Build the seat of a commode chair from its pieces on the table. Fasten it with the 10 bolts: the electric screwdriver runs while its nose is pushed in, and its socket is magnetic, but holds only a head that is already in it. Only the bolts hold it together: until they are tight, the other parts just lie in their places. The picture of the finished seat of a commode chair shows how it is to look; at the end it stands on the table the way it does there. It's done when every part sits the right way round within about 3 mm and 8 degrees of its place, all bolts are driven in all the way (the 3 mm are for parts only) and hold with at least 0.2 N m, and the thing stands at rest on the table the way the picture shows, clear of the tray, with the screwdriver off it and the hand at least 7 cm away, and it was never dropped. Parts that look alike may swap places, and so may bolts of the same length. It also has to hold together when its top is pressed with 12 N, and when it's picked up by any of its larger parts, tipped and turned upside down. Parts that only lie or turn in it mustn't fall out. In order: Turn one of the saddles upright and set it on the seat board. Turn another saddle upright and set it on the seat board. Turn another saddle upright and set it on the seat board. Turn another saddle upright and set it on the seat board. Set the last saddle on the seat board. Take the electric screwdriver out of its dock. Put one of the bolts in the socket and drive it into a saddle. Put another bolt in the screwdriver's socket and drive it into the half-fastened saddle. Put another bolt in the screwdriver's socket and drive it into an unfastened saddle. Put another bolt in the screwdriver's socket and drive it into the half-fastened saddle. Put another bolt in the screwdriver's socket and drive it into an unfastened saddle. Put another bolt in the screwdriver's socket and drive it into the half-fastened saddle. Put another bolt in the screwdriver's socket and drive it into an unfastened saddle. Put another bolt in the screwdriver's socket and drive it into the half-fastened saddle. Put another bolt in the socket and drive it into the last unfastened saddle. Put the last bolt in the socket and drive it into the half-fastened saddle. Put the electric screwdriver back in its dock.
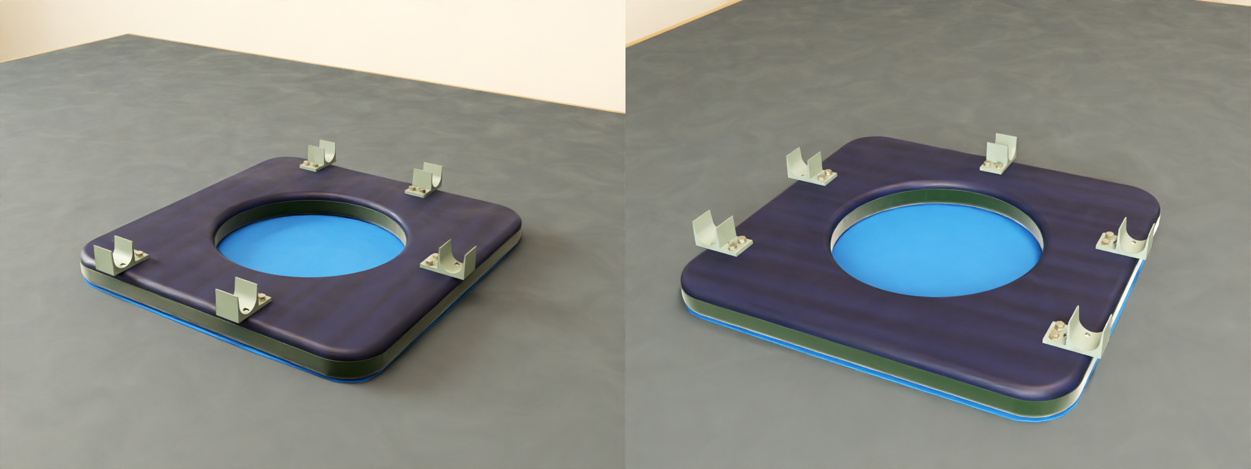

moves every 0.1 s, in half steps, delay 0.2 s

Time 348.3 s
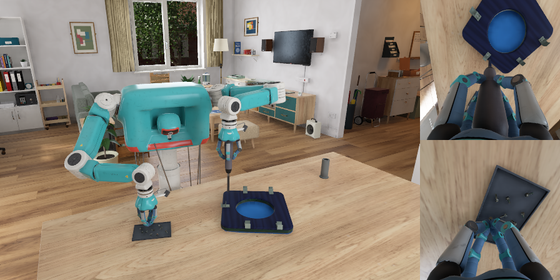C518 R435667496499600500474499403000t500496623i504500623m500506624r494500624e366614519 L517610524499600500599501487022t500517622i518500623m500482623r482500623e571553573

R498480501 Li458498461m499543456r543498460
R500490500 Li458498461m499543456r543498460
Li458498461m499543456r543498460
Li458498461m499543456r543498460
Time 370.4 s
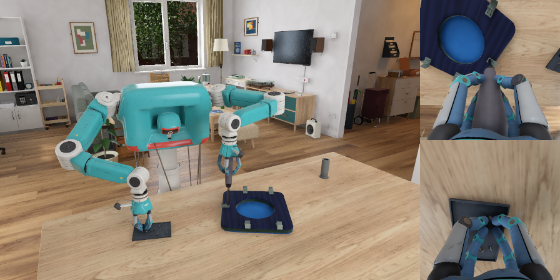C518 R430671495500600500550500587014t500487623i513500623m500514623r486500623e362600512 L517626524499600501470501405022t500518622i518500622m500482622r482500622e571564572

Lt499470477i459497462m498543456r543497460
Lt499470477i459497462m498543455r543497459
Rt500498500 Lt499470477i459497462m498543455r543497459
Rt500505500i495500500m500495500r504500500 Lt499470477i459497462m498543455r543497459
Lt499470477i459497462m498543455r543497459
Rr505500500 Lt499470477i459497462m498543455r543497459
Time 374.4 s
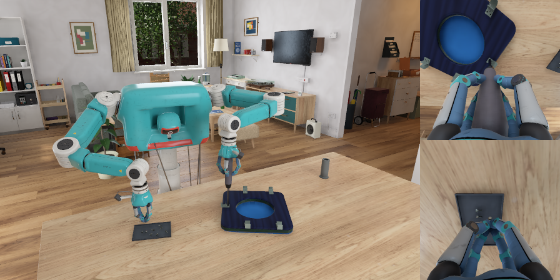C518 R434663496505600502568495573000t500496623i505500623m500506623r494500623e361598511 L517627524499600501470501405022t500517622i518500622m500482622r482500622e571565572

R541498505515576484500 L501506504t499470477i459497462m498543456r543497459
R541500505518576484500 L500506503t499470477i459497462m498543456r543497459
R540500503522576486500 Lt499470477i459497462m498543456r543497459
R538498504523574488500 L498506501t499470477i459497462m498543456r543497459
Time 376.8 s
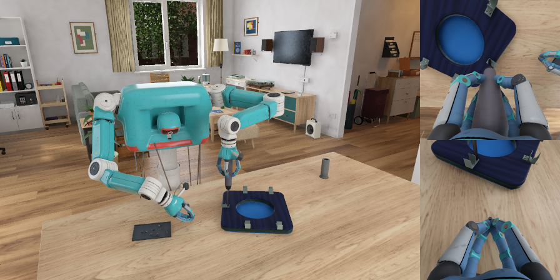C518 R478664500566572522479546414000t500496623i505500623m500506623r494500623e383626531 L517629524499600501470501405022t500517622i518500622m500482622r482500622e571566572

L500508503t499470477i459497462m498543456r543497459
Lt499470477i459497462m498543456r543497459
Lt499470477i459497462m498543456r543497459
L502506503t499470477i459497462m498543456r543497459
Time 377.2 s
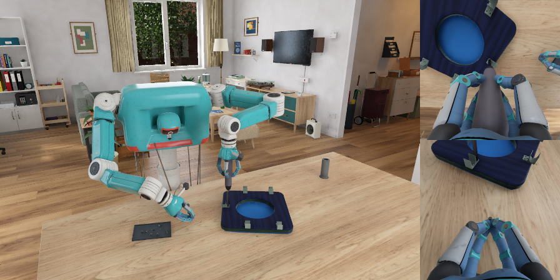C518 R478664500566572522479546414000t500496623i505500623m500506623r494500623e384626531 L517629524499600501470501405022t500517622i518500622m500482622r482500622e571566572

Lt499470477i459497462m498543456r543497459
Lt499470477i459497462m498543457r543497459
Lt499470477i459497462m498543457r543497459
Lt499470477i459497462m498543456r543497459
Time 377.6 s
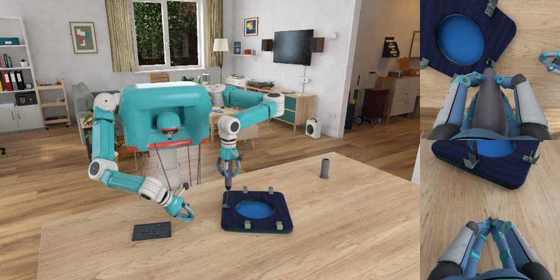C518 R478664500566572522479546414000t500496623i505500623m500506623r494500623e384626531 L517629524499600501470501405022t500517622i518500622m500482622r482500622e571566572

Lt499470477i459497462m498543456r543497459
Lt499470477i459497462m498543456r543497459
Lt499470477i459497462m498543457r543497459
Lt499470477i459497462m498543457r543497459
Lt499470477i459497462m498543456r543497459
Lt499470477i459497462m498543456r543497459
Lt499470477i459497462m498543456r543497459
Lt499470477i459497462m498543457r543497459
Lt499470477i459497462m498543457r543497459
Lt499470477i459497462m498543456r543497459
Lt499470477i459497462m498543456r543497459
Lt499470477i459497462m498543456r543497459
Lt499470477i459497462m498543457r543497459
Lt499470477i459497462m498543457r543497459
Lt499470477i459497462m498543456r543497459
Lt499470477i459497462m498543456r543497459
Lt499470477i459497462m498543456r543497459
Lt499470477i459497462m498543457r543497459
Lt499470477i459497462m498543457r543497459
Lt499470477i459497462m498543456r543497459
Lt499470477i459497462m498543456r543497459
Lt499470477i459497462m498543456r543497459
Lt499470477i459497462m498543457r543497459
Lt499470477i459497462m498543457r543497459
Lt499470477i459497462m498543456r543497458
Lt499470477i459497462m498543456r543497459
Lt499470477i459497462m498543456r543497458
Lt499470477i459497462m498543457r543497459
Lt499470477i459497462m498543457r543497459
L501488502t499470477i459497462m498543456r543497458
L500462503500498500500t499470477i459497462m498543456r543497458
L498448497499480506500t499470477i459497462m498543456r543497458
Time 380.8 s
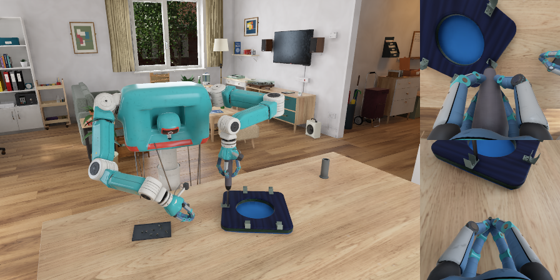C518 R478664500566572522479546414000t500496623i505500623m500506623r494500623e384626531 L517629524499600501470501405022t500517622i518500622m500482622r482500622e571566572

R498496501 L490440487497456512500t499470477i459497462m498543456r543497458
L487454482499438518500t499470477i459497462m498543456r543497458
L485472479499428523500t499470477i459497462m498543456r543497458
L486486478503424525500t499470477i459497462m498543456r543497458
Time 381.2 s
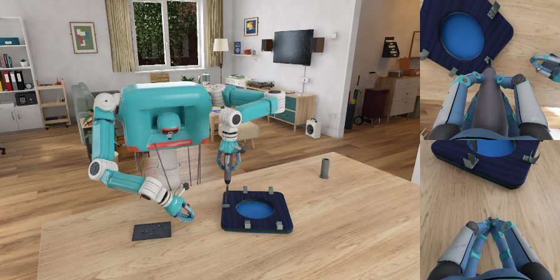C518 R478664500566572522479546414000t500496623i505500623m500506623r494500623e384626531 L516620523494600500486499401022t500518622i518500622m500482622r482500622e571562573

L485492479506424525500t499470477i459497462m498543456r543497458
L483494477509424526500t499470477i459497462m498543456r543497458
L483496477513426528500t499470477i459497462m498543456r543497458
L483498477516428528500t499470477i459497462m498543456r543497458e502512503
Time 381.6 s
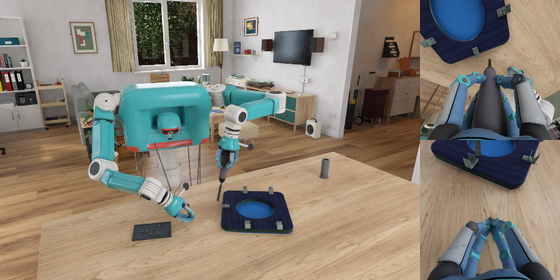C518 R478664500566572522479546414000t500496623i505500623m500506623r494500623e384626531 L512617517478597495542504409022t500518622i518500622m500482622r482500622e573564574

Re496494495 L483500477519430529500t499470477i459497462m498543456r543497458
L481502477521430532500t499470477i459497462m498543456r543497458
L479506478523432531500i459497462m498543456r543497459
L481514484518450521500t499470477i459497462m498543456r543497458
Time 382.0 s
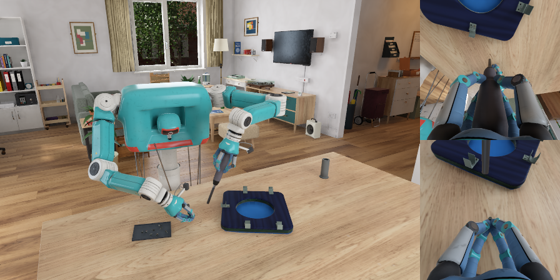C518 R478665500566572522479546414000t500496623i505500623m500506623r494500623e383626531 L508618512462592489580527447022t500518622i518500622m500482622r482500622e573567575

L483514490508476511500i459497462m498543456r543497459
L488512497504490505500i459497462m498543456r543497459
L493508500i459497462m498543456r543497459
L496502501i459497462m498543456r543497459
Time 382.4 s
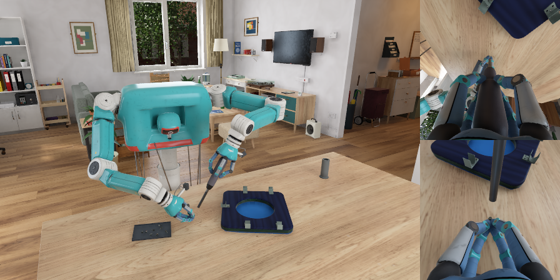C518 R478665500566572522479546414000t500496623i505500623m500506623r494500623e383625531 L504621508452586485587545482022t500518622i518500622m500482622r482500622e572572574

Li459497462m498543456r543497459
Li459497462m498543456r543497459
Li459497462m498543456r543497459
Li459497462m498543456r543497459
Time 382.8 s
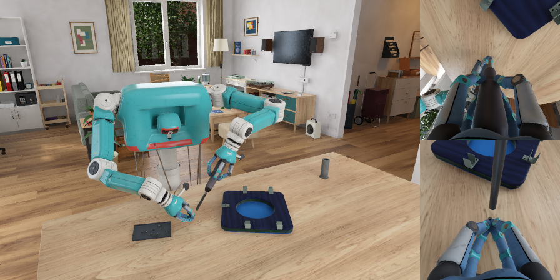C518 R478665500566572522479546414000t500496623i505500623m500506623r494500623e383625531 L503623507452586485587546484022t500518622i518500622m500482622r482500622e571573574

Li459497462m498543456r543497459
Li459497462m498543456r543497459
Li459497462m498543456r543497459
Li459497462m498543456r543497459
Li459497462m498543456r543497459
Li459497462m498543456r543497459
Lt499470477i459497462m498543456r543497458
Lt499470477i459497462m498543456r543497458
Lt499470477i459497462m498543456r543497458
Li459497462m498543456r543497459
Li459497462m498543456r543497459
Lt499470477i459497462m498543456r543497458
Lt499470477i459497462m498543456r543497458
Lt499470477i459497462m498543456r543497458
Lt499470477i459497462m498543456r543497458
Lt499470477i459497462m498543456r543497458
Lt499470477i459497462m498543456r543497458
Lt499470477i459497462m498543456r543497458
Lt499470477i459497462m498543456r543497458
L498496501t499470477i459497462m498543456r543497458
L497502502t499470477i459497462m498543456r543497458
L497506502t499470477i459497462m498543456r543497458
L494510502t499470477i459497462m498543456r543497458
L494512502t499470477i459497462m498543456r543497458
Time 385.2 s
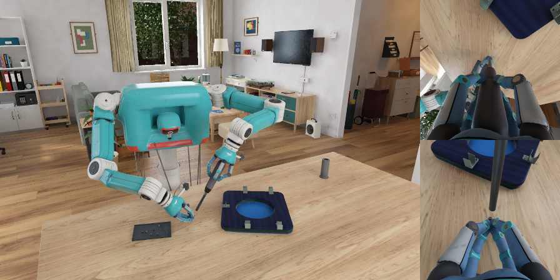C518 R478665500566572522479546414000t500496623i505500623m500506623r494500623e383625531 L502624507452586485587546484022t500518622i518500622m500482622r482500622e571573573

L494512502t499470477i459497462m498543456r543497458
L494510499t499470477i459497462m498543456r543497458
R500494503 L494508499t499470477i459497462m498543456r543497458
L496504501496506501500t499470477i459497462m498543456r543497458
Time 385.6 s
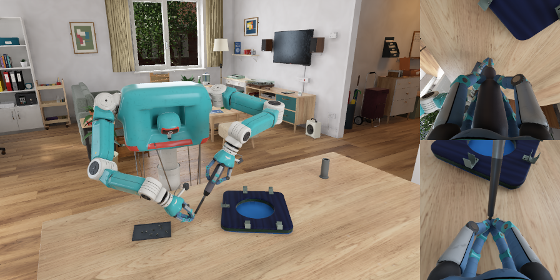C518 R478665500566572522479546414000t500496623i505500623m500506623r494500623e383625531 L501628507452586485587546484022t500518622i518500622m500482622r482500622e570575573

L497500502488522497500t499470477i459497462m498543456r543497458
L498498501479538495500t499470477i459497462m498543456r543497458
L500498503475544493500t499470477i459497462m498543456r543497458
L501498504475542493500t499470477i459497462m498543456r543497458
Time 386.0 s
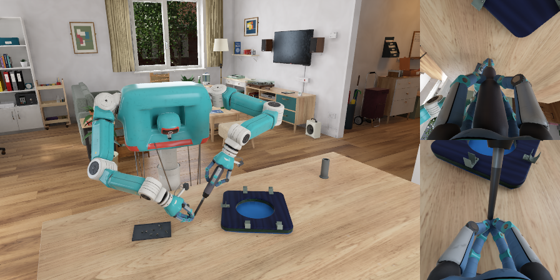C518 R478665500566572522478546414000t500496623i505500623m500506623r494500623e383625531 L500629507451586485585543471022t500518622i518500622m500482622r483500622e570576573

L500496503475542493500t499470477i459497462m498543456r543497458
L499496498475544493500t499470477i459497462m498543456r543497458
L500500500475544493500t499470477i459497462m498543456r543497458
L500500503475544493500i459497462m498543457r543497459
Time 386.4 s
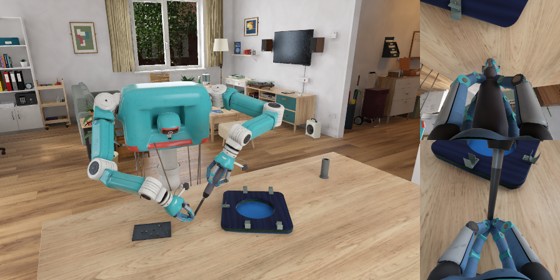C518 R478664500566572522479546414000t500496623i505500623m500506623r494500623e383625531 L501629507450585485571531437022t500517622i518500622m500482622r483500622e570578573

L500498503475544493500t499470477i459497462m498543456r543497458
L498496501475544493500i459497462m498543456r543497459
L499498498475542493500t499470477i459497462m498543456r543497458
L500498500475542493500t499470477i459497462m498543456r543497458
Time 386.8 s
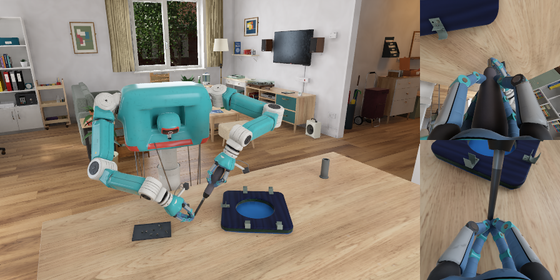C518 R478664500566572522479546414000t500496623i505500623m500506623r494500623e383625531 L501630507449585486547514413022t500518622i518500622m500482622r483500622e570579573

R498496501 L498498501475544493500t499470478i459497462m498543457r543497459
L498496501475544493500t499470478i459497462m498543457r543497459
L498496501475544493500t499470477i459497462m498543456r543497458
L499496498475544493500t499470477i459497462m498543456r543497458
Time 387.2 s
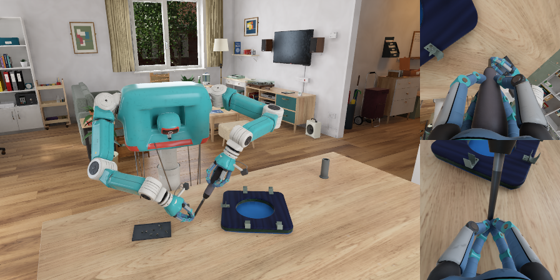C518 R478664500566572522479546414000t500496623i505500623m500506623r494500623e383625531 L501630506449585487511492401022t500517622i518500622m500482622r483500622e569580573

L500496500475544493500t499470477i459497462m498543456r543497458
L500496500478538494500t499470478i459497462m498543457r543497459
L498496501488520497500t499470478i459497462m498543457r543497459
Li459497462m498543457r543497459
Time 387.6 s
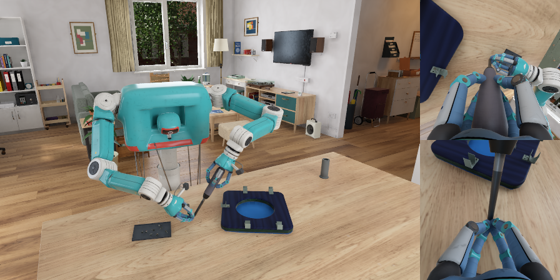C518 R478664500566572522479546414000t500496623i505500623m500506623r494500623e383625531 L501630506449585488482476404022t500517622i518500622m500482622r483500622e569581573

R501496502 Lt499470477i459497462m498543456r543497458
L500496503500500500500t499470477i459497462m498543456r543497458
Li459497462m498543457r543497459
Lt499470478i459497462m498543457r543497459
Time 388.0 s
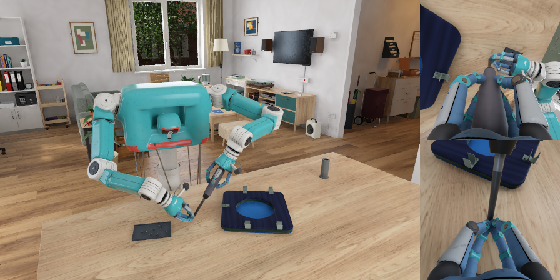C518 R478665500566572522479546414000t500496623i505500623m500506623r494500623e383625531 L501630506449585488477473407022t500517622i518500622m500482622r483500622e569581573

Lt499470478i459497462m498543457r543497459
Lt499470477i459497462m498543456r543497458
Rt500518488i475500481m500474481r526500481 Lt499470477i459497462m498543456r543497458
Rt500515490i479500485m500478485r521500485 Li459497462m498543457r543497459
Rt500512493i483500489m500482489r518500489 Lt499470478i459497462m498543457r543497459
R498496501t500509495i488500492m500487492r513500492 L498494501t499470478i459497462m498543457r543497459
R496502501t500506497i492500496m500491495r509500496 Lt499470477i459497462m498543456r543497458
R490508500 Li459497462m498543457r543497459
R483510497 Li459497462m498543457r543497459
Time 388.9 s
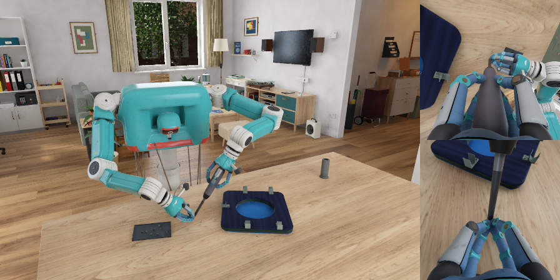C518 R478665500566572522479546414000t500496623i505500624m500507624r493500624e383625531 L501630506449585488477473406022t500517622i518500622m500482622r483500622e569581573

R476502495r510500495 Lt499470478i459497462m498543457r543497459
R474496495 Lt499470478i459497462m498543457r543497459
R476492495 Lt499470477i459497461m498543456r543497458
R485492496 Lt499470477i459497461m498543456r543497458
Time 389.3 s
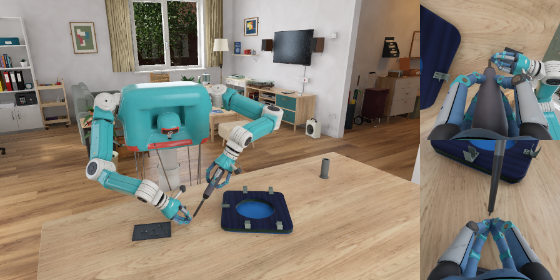C518 R474666499566572522479546414000t500495624i506500624m500507624r492500624e381626531 L501630506449585488477473406022t500517622i518500622m500482622r483500622e569581572

Lt499470478i459497462m498543457r543497459
R498496501 Lt499470478i459497462m498543457r543497459
Lt499470478i459497462m498543457r543497459
Lt499470477i459497461m498543456r543497458
Lt499470477i459497461m498543456r543497458
Lt499470478i459497462m498543457r543497459
Lt499470478i459497462m498543457r543497459
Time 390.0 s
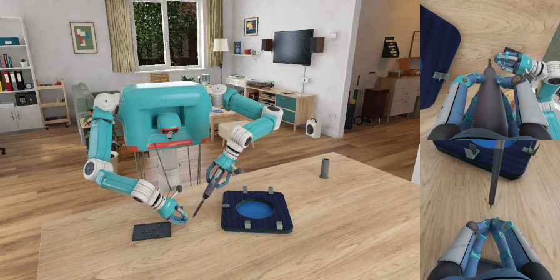C518 R471666498566572522479546414000t500495624i506500624m500507624r492500624e378626531 L501630506449585488477473406022t500517622i518500622m500482622r483500622e569581573

Lt499470478i459497462m498543457r543497459
Lt499470477i459497461m498543456r543497458
Lt499470477i459497461m498543456r543497458
Lt499470478i459497462m498543457r543497459
Lt499470478i459497462m498543457r543497459
Lt499470478i459497462m498543457r543497459
Lt499470477i459497461m498543456r543497458
Lt499470477i459497461m498543456r543497458
Lt499470478i459497462m498543457r543497459
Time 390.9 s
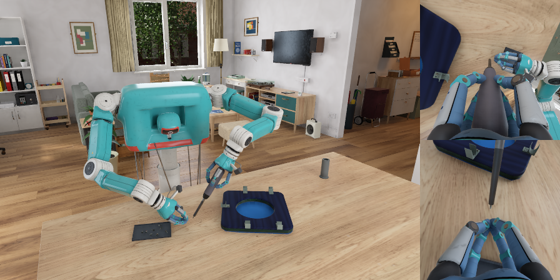C518 R471666498566572522479546414000t500495624i506500624m500507624r492500624e378626531 L501630506449585488477473406022t500517622i518500622m500482622r483500622e569581573

Lt499470478i459497462m498543457r543497459
Lt499470478i459497462m498543457r543497459
Lt499470477i459497461m498543456r543497458
Lt499470477i459497461m498543456r543497458
Lt499470478i459497462m498543457r543497459
Lt499470478i459497462m498543457r543497459
Lt499470478i459497462m498543457r543497459
Lt499470477i459497461m498543456r543497458
Lt499470477i459497461m498543456r543497458
Lt499470478i459497462m498543457r543497459
Lt499470478i459497462m498543457r543497459
R496492501t500506497 L501492504500500497500t499470478i459497462m498543457r543497459
R480478497497498502500t500503498i495500497m500494497r506500496 L509478516503500490500t499470477i459497461m498543456r543497458
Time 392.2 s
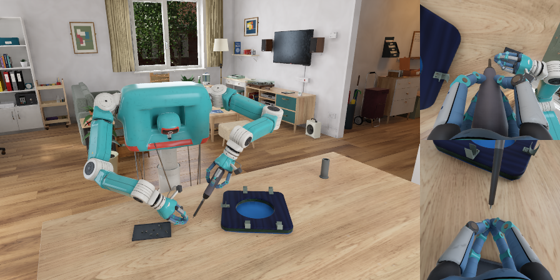C518 R471666498566572522479546414000t500495624i506500624m500507624r492500624e378626531 L501630506449585488477473406022t500517622i518500622m500482622r483500622e569581572

R464466492492494506500t500496499i503500498m500501498r499500498 L516460528504500482500t499470477i459497461m498543456r543497458
R456472488477480517500t500492499i507500499m500506499r495500499 L524446542505500474500t499470478i459497462m498543457r543497459
R456486490465466526500t500492499i507500499m500506499r495500499 L530442550508500467500t499470477i459497462m498543457r543497458
R460496493461458531500t500494500 L537450557511500462500t499470477i459497462m498543457r543497458
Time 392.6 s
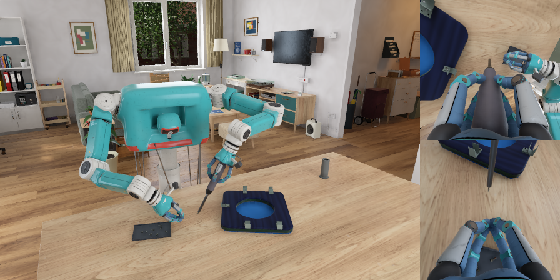C518 R466662496563575520481540411002t500493623i507500623m500508624r491500624e375625530 L504625510458590490474478406022t500517622i518500622m500482622r483500622e570577573

R464500495462454533500 L540462560512500459500t499470478i459497462m498543457r543497459
R466502495466452535500 L535476554510500463500t499470478i459497462m498543457r543497459
R466502495470452537500r499500500 L528492544509500471500t499470477i459497461m498543456r543497458
R469502495475452536500 L517504530506500481500t499470477i459497461m498543456r543497458
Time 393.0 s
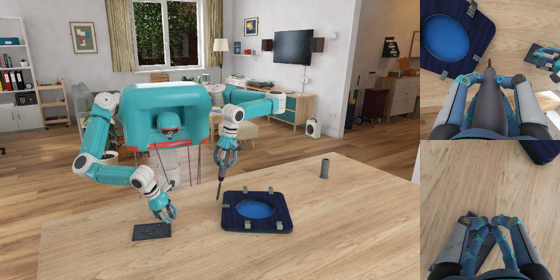C518 R457662494537592512506511401014t500486623i513500623m500513623r487500623e372617522 L513616522486599497470493405022t500517622i518500622m500482622r483500622e572564574

R472502496479454535500 L507510517503500488500t499470477i459497461m498543456r543497458
R475502496485462531500 L503510508t499470478i459497462m498543457r543497459
R482500499491472522500 L501508504t499470478i459497462m498543457r543497459
R490498500496486511500 Lt499470477i459497461m498543456r543497458
